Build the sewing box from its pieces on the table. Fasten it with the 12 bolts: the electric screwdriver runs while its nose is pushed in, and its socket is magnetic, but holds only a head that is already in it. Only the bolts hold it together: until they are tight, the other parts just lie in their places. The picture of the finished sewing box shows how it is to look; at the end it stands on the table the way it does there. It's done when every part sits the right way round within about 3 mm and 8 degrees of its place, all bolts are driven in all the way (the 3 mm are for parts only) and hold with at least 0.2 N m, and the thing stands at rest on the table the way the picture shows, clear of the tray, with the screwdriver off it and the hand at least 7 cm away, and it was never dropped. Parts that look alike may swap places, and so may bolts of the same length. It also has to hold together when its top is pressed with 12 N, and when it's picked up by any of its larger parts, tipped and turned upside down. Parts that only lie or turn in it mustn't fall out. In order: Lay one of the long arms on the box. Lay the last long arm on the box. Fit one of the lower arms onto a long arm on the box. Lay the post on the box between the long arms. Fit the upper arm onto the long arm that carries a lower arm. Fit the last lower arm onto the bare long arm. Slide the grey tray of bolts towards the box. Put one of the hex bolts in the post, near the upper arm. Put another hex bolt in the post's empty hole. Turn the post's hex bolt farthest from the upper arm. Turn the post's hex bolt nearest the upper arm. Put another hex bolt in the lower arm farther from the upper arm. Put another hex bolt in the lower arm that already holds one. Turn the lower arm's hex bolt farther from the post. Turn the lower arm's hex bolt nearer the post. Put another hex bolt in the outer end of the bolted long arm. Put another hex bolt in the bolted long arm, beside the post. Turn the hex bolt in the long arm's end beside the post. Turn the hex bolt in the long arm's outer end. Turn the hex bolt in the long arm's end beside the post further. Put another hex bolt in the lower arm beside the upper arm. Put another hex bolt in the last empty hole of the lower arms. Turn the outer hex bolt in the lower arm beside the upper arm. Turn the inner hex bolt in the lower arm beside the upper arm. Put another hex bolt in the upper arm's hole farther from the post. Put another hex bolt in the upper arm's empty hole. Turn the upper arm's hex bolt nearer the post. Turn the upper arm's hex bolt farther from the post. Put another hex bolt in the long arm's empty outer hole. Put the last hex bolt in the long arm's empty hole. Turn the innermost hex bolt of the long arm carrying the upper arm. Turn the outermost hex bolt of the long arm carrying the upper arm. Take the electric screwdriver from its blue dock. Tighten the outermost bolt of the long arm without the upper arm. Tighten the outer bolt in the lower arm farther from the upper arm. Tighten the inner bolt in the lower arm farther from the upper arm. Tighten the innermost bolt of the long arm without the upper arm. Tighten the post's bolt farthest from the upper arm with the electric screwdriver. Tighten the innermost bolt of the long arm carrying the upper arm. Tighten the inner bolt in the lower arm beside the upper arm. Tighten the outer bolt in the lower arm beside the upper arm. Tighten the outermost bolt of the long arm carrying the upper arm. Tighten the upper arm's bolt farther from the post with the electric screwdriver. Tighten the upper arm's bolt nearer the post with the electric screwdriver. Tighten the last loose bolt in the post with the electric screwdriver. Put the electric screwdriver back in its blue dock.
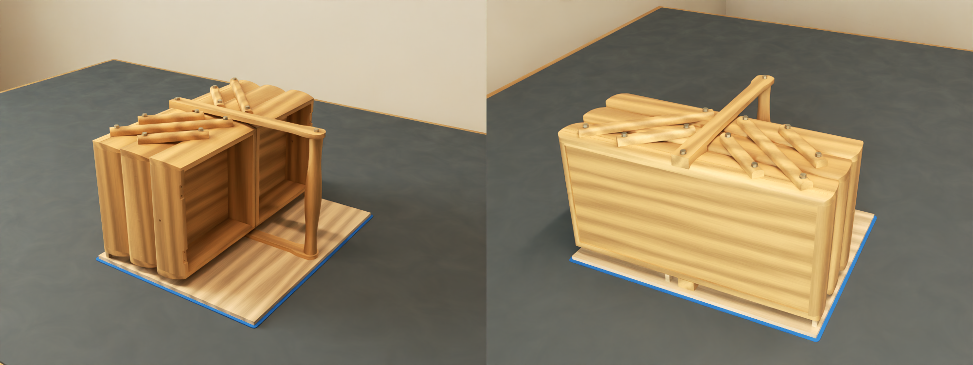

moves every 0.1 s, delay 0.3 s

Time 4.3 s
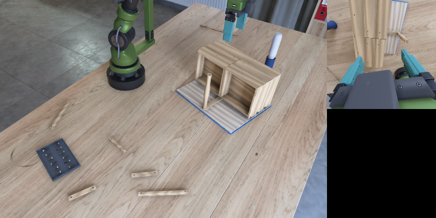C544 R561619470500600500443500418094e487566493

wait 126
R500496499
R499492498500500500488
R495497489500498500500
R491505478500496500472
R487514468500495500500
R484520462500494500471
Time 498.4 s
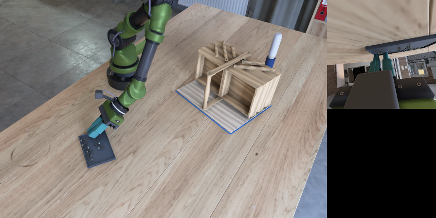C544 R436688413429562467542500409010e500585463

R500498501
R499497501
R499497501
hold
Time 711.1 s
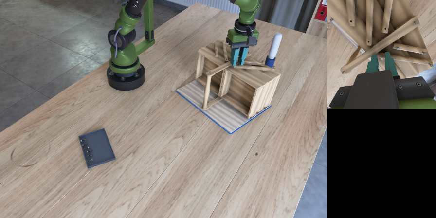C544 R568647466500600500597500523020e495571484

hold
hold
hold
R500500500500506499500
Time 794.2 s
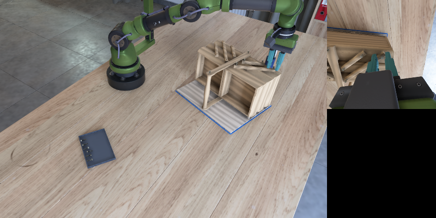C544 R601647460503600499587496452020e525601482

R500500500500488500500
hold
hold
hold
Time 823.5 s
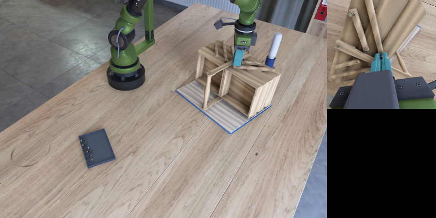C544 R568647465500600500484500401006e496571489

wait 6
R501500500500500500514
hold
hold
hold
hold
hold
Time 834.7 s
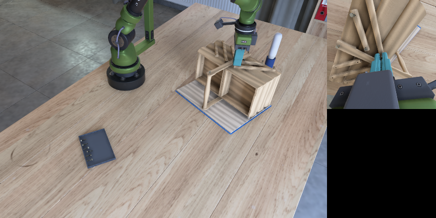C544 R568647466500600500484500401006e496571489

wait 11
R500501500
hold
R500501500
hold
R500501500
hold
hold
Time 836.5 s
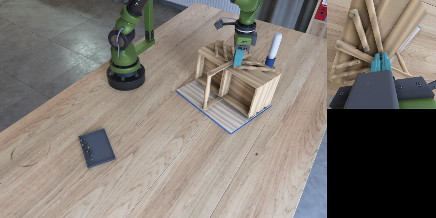C544 R568647466500600500484500401006e496571489

hold
hold
hold
hold
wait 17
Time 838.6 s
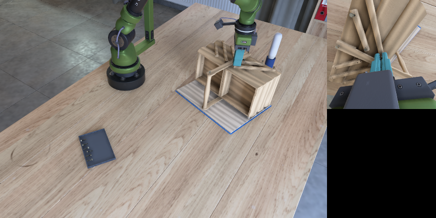C544 R568647466500600500484500401006e496571489

hold
hold
hold
hold
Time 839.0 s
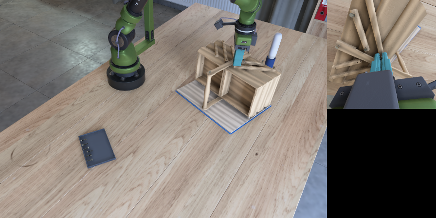C544 R568647466500600500484500401006e496571489

hold
hold
hold
hold
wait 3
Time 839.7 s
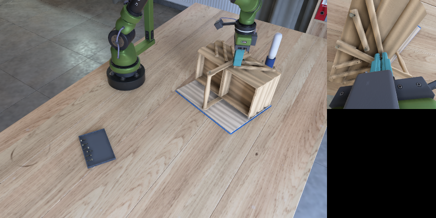C544 R568647466500600500484500401006e496571489

hold
hold
hold
hold
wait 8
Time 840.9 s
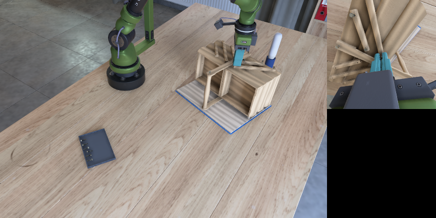C544 R568647466500600500484500401006e496571489

hold
hold
hold
hold
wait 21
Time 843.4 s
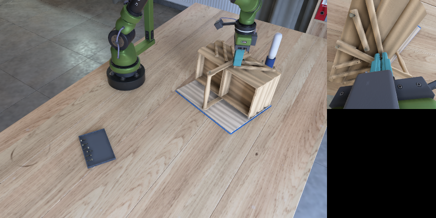C544 R568647466500600500484500401006e496571489

hold
hold
hold
hold
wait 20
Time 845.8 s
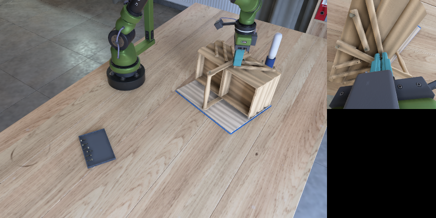C544 R568647466500600500484500401006e496571489

hold
hold
hold
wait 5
R500501500500503500500
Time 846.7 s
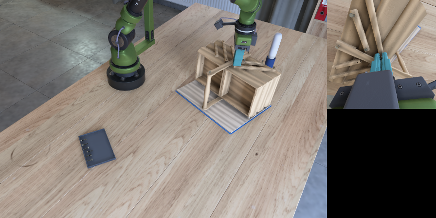C544 R568647466500600500484500401006e496571489

R500501500500520500500
R500501500500539500500
R500501499501549500500e504501509
R500501499500551500500
R500500499500551500500
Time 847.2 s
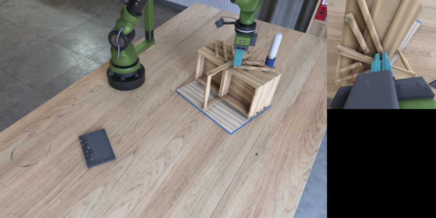C544 R568647466500600500465500406006e497571490

R500500499500551500500
R500500500500551500500
R500500500499550500500
R500501500500550500500
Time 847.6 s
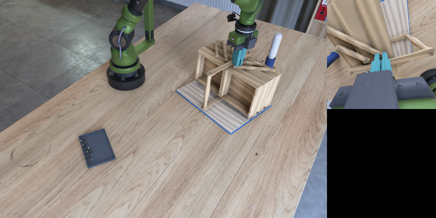C544 R568647466500600501410500456006e498572493

R500501500500551500500
R500501500500551500500
R500501500500550500500
R500501501500550500500
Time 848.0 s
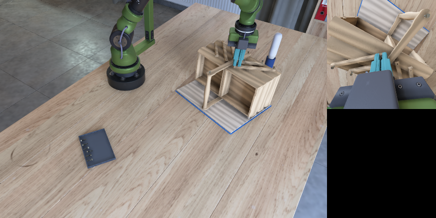C544 R568647466500600501404500528006e499572496

R500500501500551500500
R500500501500551500500
R500500501500551499500
R500500501500550499500
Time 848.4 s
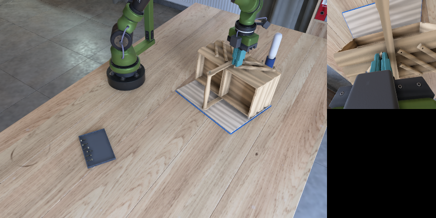C544 R568647466500600500449500586006e501573499

R500500501500547500514
R500500501501530500500
R500500500501511500500
hold
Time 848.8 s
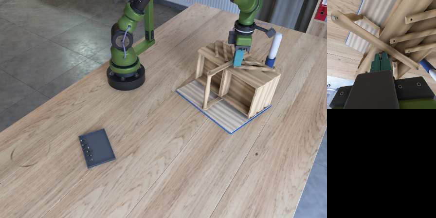C544 R568647466501600500521500598006e502574503

hold
hold
R500500500
hold
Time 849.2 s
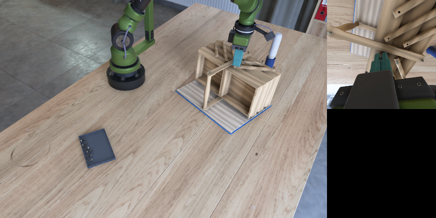C544 R568647466500600501538499592008e503574505

R500500500500497500500
R500500499500479500500
R500499499499459500500
R501499500499449500500
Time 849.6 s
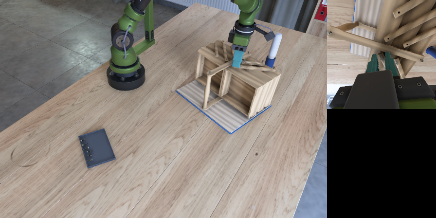C544 R568647466500600501537499593020e503574505

R500500500500447500500
R500500500500447500500
R500500500500447500500
R500500500500448501500
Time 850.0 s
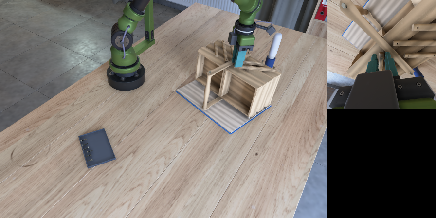C544 R569647466500600500479500598020e501573502

R500500500500448501500
R500500500500447500500
R500500500500447500500
R500500500500448500500
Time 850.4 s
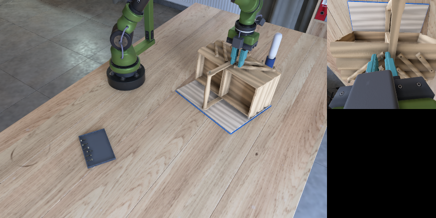C544 R568647466500600500417500555020e500572498

R500500500500448500500
R500500500500447500500
R500500500500447501500
R500500500500447501500
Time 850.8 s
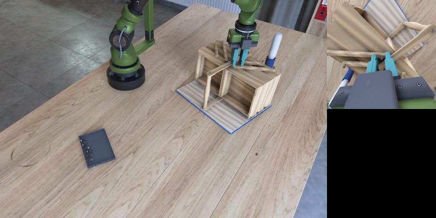C544 R569647466500600500402500481020e498572494

R500500500500448500500
R500500500500448500500
R499500500500447500500
R500500500500447500500
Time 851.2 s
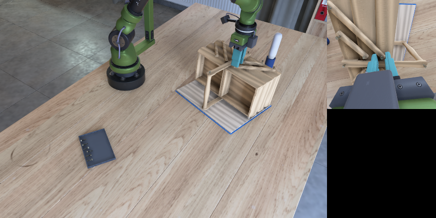C544 R568647466499600500444500417020e497572491

R500500500500447500500
R500500500500448500500
R500500500500448500500
R500500500500447500500
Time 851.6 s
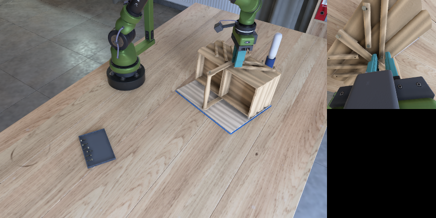C544 R568647465500600500518500402020e496571488

R500500500499447500500
R500500500499448500500
R500500499500448500500
R500500499500447501500e500501496
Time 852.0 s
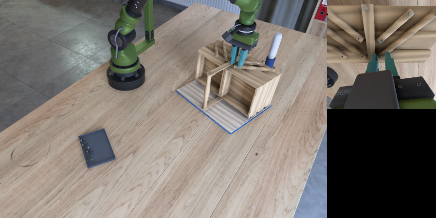C544 R568647466500600500582500443020e495571485

R500500500500451500500
R500500501500469500500
R500500500500488500500
hold
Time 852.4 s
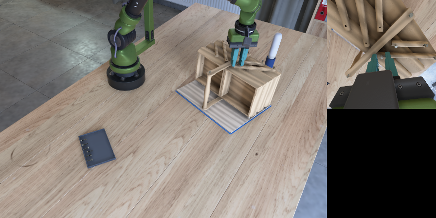C544 R568647465500600500599500516020e495572483

hold
hold
hold
hold
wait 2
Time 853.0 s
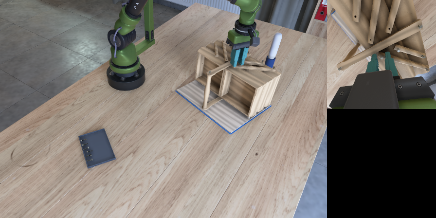C544 R568647465500600500594500534020e494572482

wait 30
R500500500501500500500
R500500500503500501500
R501500500504500502500
hold
hold
hold
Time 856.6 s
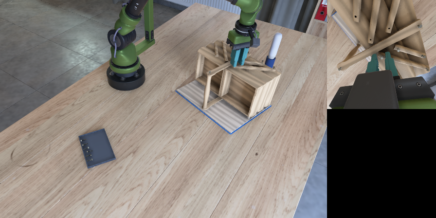C544 R568647465499600503594500534020e495572482

R499500500500500500480
hold
R500500500
hold
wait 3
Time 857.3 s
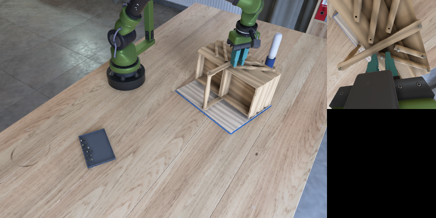C544 R569647465499600504594500534020e495573481

hold
R500500501499500499500
R500501501497500498500
R500501501496512499500
R500501501498533500500
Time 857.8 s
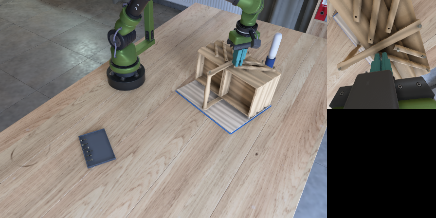C544 R569647465499600504594500534006e495573481

R500501500500547500500
R500501500500552500500
R500501500500553500500
R500501500500554500500
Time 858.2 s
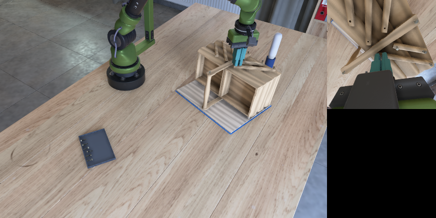C544 R569647466500600500599500513006e495572483

R500501500500554500500
R500501500500553500500
R500501500501553500500
R500501500501554499500
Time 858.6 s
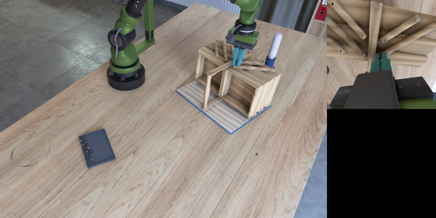C544 R568647466500600499580500440006e495571486

R500501500500553500500
R501501500500553500500
R501501500500553500500
R501501500500553499500
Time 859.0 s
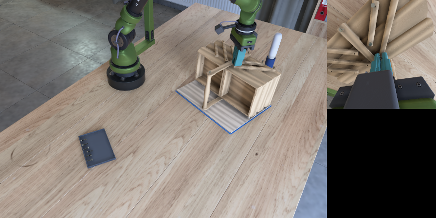C544 R568647466500600500513500401006e496571489

R500501500500553499500
R500501500500553499500
R500501500500554500500
R500500499500554500500
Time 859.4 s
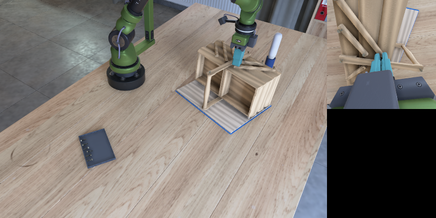C544 R568647466499600500440500420006e497572491

R500500499500553500500
R500499500500553500500
R500499500500553500500
R500498500500553500500e504502511
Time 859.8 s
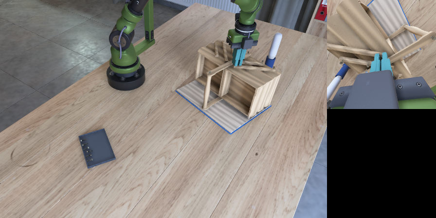C544 R568647466500600500401500487006e498572494

R500498500500553500500
R500499500500553500500
R500499500500542500500
R500499500500521500500
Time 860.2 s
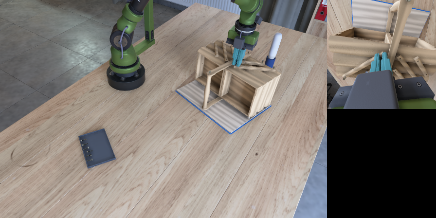C544 R568647466500600501420499560006e500572498

hold
hold
hold
hold
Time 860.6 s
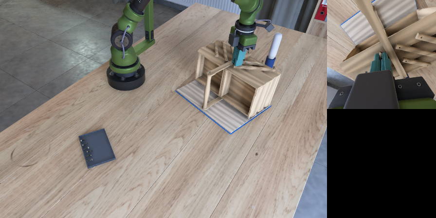C544 R568647466500600501466499594006e501573501

hold
hold
R500499500500500500515
R500499500500500500514
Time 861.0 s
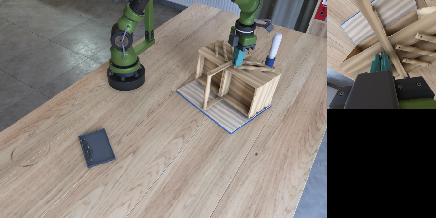C544 R568647466500600501466499594006e501573501

hold
hold
R500500500
hold
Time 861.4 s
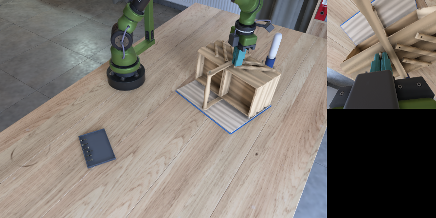C544 R568647466500600501466499594008e501573501

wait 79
R500496500
R500492500
R498486496500498499500
R495482490501494498505
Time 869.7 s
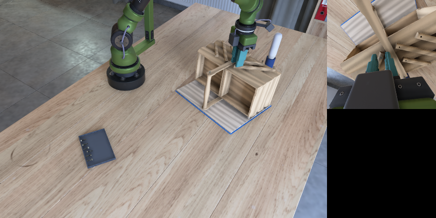C544 R568647466500600501466499594020e501573501

R492485482502489497500
R489493476503485497509
R487500473503482496500
R487501473503482495500
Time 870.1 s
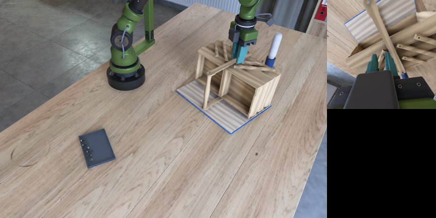C544 R567640463502600502460499592020e499572500

R486501473503482496500
R485503473504482496514
R484504473504482496500
R483505474504481497500
